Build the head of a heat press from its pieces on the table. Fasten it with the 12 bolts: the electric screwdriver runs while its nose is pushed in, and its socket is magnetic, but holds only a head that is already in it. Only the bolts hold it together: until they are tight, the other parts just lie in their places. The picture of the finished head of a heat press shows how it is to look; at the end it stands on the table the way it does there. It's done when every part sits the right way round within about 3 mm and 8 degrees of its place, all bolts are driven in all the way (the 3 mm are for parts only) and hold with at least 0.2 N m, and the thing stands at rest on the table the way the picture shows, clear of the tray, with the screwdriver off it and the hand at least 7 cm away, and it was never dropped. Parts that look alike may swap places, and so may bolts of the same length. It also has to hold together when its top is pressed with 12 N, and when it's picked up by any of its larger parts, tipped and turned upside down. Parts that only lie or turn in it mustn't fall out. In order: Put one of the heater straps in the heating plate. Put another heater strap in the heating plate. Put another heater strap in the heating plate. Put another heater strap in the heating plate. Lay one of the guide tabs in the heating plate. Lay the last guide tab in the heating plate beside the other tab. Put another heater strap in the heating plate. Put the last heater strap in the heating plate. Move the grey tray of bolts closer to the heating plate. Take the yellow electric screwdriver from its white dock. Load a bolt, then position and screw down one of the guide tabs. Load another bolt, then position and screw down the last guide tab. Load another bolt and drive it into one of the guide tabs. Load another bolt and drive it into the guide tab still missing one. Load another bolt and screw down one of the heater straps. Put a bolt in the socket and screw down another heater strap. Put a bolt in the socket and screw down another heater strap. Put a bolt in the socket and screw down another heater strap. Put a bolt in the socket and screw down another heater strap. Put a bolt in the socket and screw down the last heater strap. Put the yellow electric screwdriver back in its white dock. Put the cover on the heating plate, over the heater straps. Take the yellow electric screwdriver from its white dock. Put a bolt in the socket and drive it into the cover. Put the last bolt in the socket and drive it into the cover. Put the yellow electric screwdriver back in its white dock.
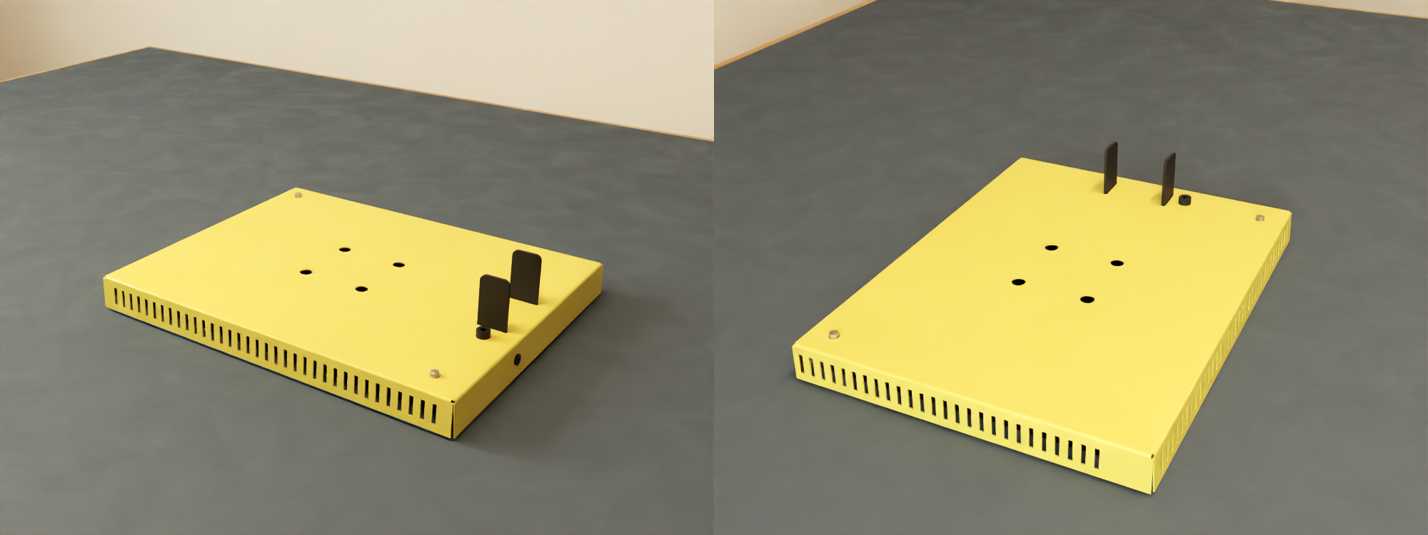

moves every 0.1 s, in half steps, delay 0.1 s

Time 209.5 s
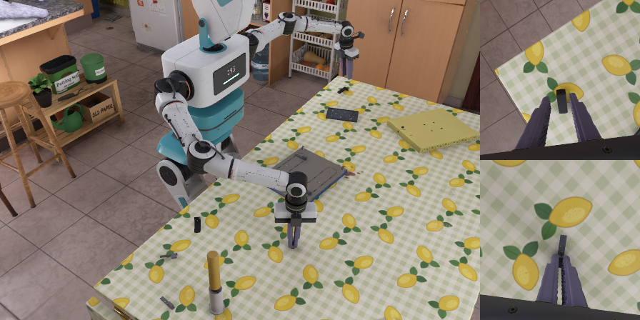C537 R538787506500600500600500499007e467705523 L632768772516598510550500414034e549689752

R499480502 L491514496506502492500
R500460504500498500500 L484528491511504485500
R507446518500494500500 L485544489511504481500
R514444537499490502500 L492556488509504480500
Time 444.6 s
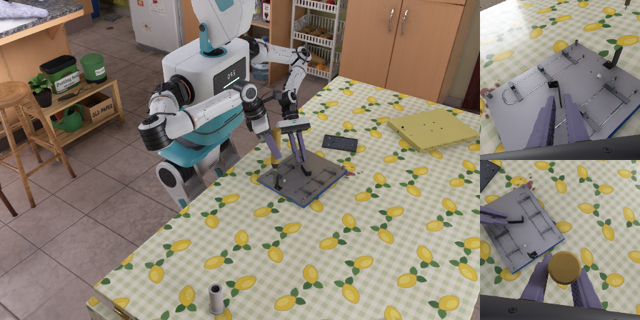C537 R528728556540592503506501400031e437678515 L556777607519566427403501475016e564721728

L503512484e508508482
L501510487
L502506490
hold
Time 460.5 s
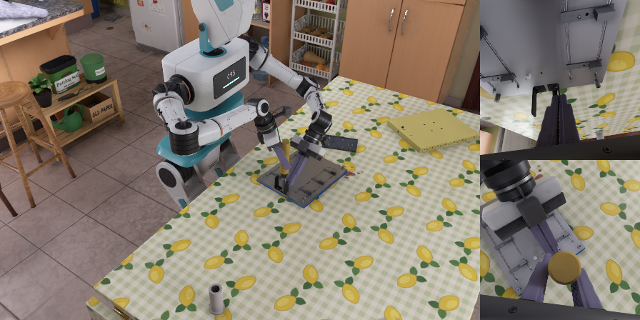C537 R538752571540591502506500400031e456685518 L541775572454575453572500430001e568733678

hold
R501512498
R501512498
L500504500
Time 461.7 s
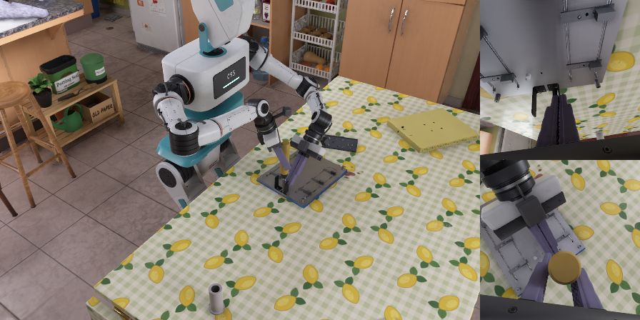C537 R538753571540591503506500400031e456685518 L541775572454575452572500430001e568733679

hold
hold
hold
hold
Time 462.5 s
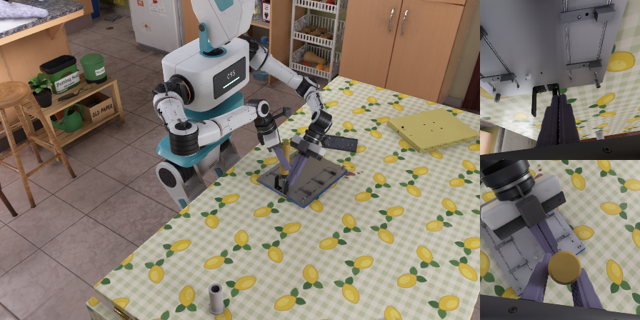C537 R538753571540592503506500400031e456685517 L541775572454575452572500430001e568733678

hold
hold
hold
hold
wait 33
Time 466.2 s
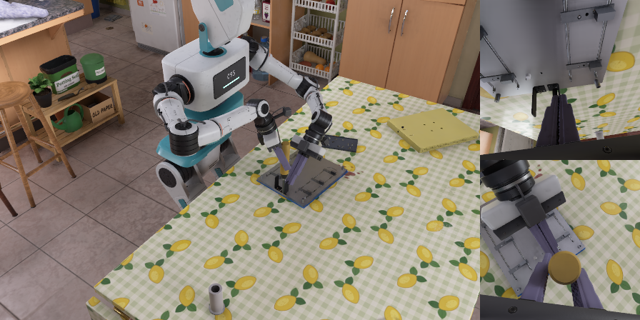C537 R538753571540592503506500400031e456685517 L541775572454575452572500430001e568733678

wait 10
L500504500500500500514
L500504500500500500513
hold
hold
hold
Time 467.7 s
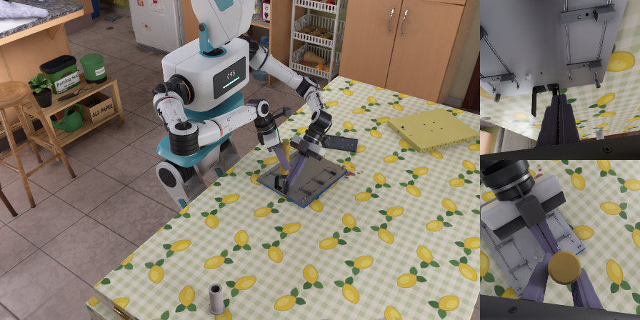C537 R538753571540592503506500400031e456685517 L540776572454575453572500430009e568733679

L501500498500500500500
R500500500 L505490502
R499480502 L517476512
R497452503e495472502 L529464533501504498500
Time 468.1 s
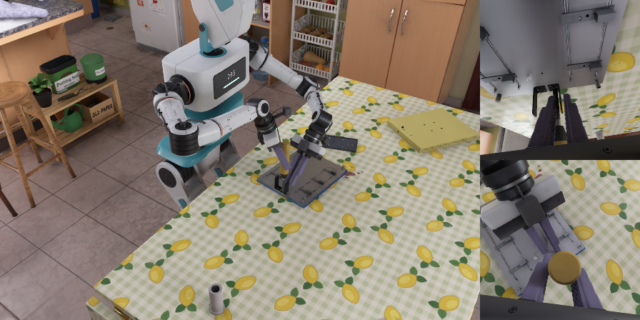C537 R538752571540592503506500400031e456685518 L541774573454575453572500430014e568733679

R497422503 L540462557501512494500
R505412513 L552474576502520490503
R518422534 L558496587504528486500e518470543
R532436556e553454532 L559510590505534485500
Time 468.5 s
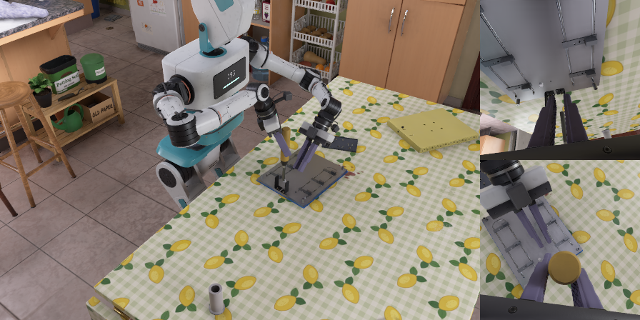C537 R539736574540592503506501400031e456678519 L551768586453578459564497423014e572728686

R542448573 L556512591505536485500
R537460569 L553510592505536485494
R527472552 L553512593504538486500
R516482529 L553510593505538489493
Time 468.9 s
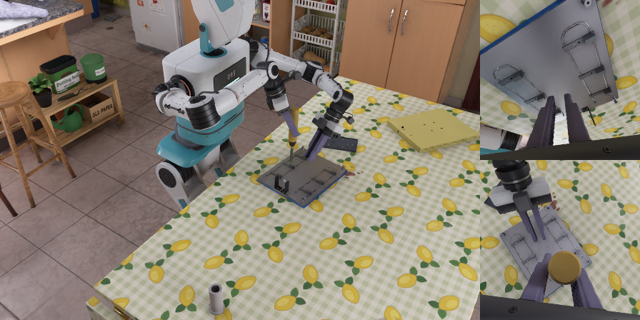C537 R547726588540592503506500400031e470669527 L564770606454585473540493409017e574723695

L554506594505536489500
R499498502 L555506597505538489500
L556508595506538492500
L555510592508538492500
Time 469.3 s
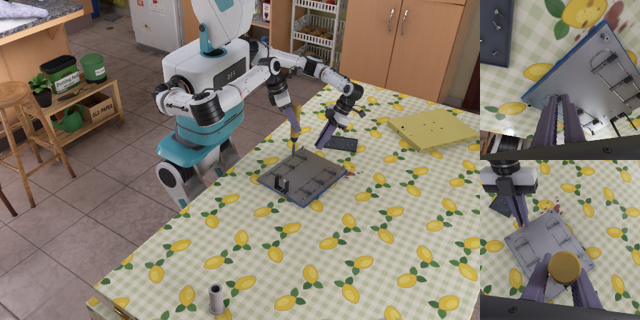C537 R548725590540592503506501400031e473668530 L576772627455589489512493401010e575719702

L558510591505538494500e504478515
L560510592505538494503
R500498500 L557508593506538496503e505474513
L552512584505536498503
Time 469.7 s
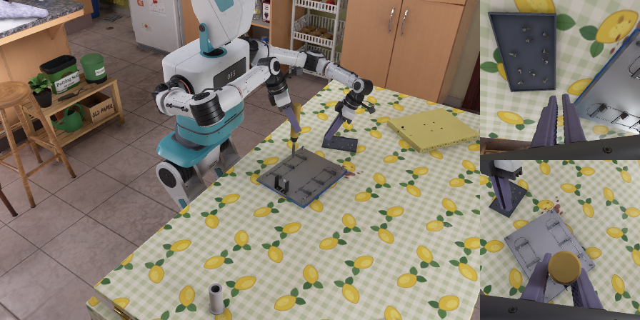C537 R548725590540592503506501400031e473668530 L589774647458591505483497401010e575715706

L546522569505530498503e503486503
L531536549505522498496
L514542524
L501536507
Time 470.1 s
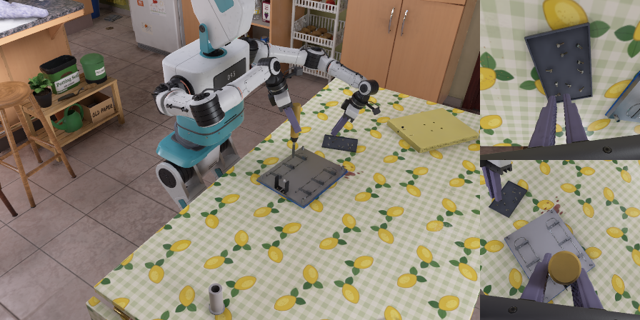C537 R548725590540592503506501400031e473668530 L598779660460590516464500407013e576712707

L501518503
hold
hold
hold
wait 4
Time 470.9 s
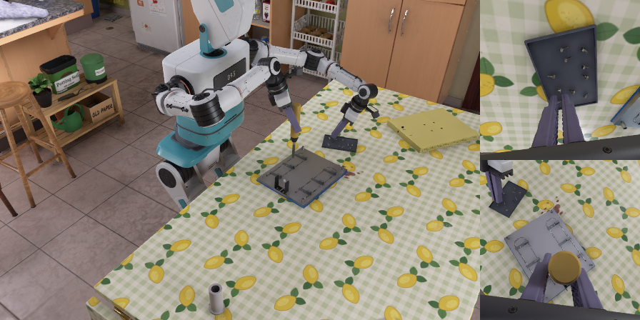C537 R548725590540592503506501400031e473668530 L598783661461591516464501407008e576713707

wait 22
L498504499
L498510499
L498514499
L498514499
L500512500
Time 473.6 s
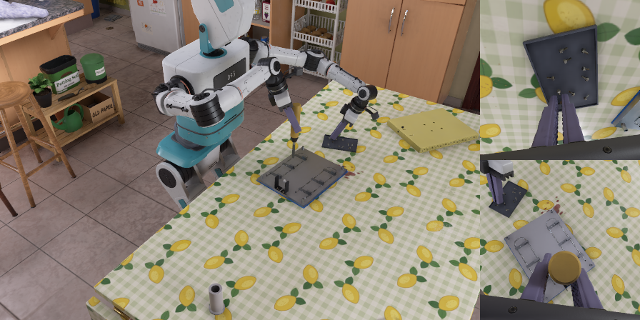C537 R548725590540592503506501400031e473668530 L597785661461590516464501407008e575714707

L500506500
hold
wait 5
L500504500500502500492
hold
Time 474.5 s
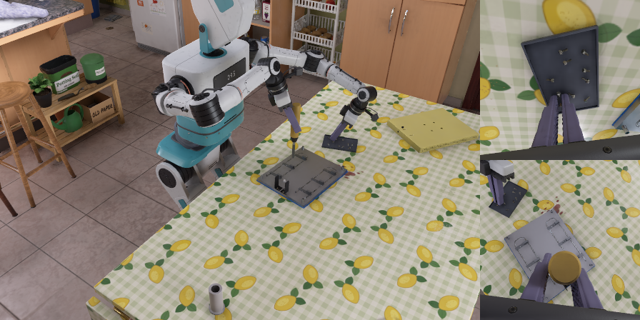C537 R548725590540592503506501400031e473668530 L597786661461590516464501407008e575715706

L500504500500500500500
hold
hold
hold
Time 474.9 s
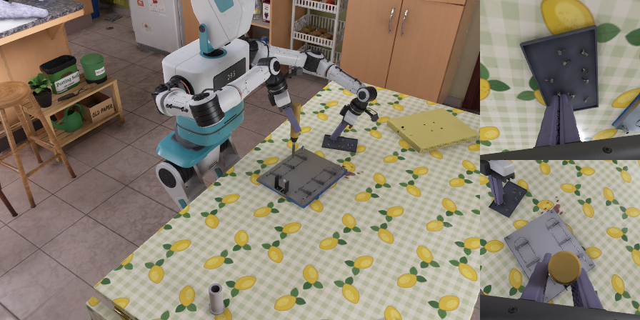C537 R548725590540592503506501400031e473668530 L597786660461590516464501407002e575715706

hold
L499500502
L498496504
L499488502
L500484500
L501488498
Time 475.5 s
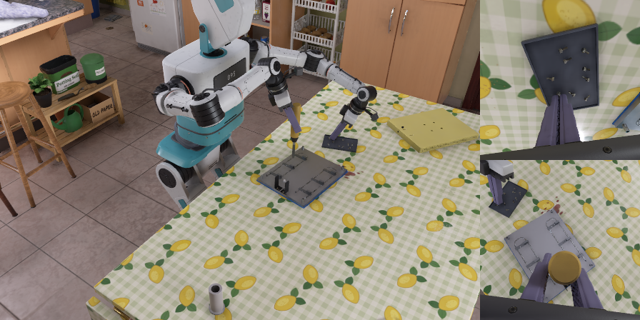C537 R548725590540592503506501400031e473668530 L597785661461590516464501407002e575714707

hold
hold
hold
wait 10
R505496509 L498486499497502501500
